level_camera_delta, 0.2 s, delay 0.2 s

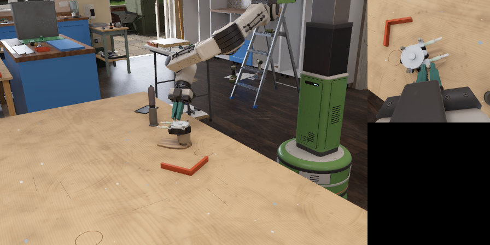R -53 540 1483, -23 79 -57, -91 3 41, 11. Base. Camera 645, -1 36 93, 100 4 0

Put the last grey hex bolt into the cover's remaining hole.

R501500501500500500489
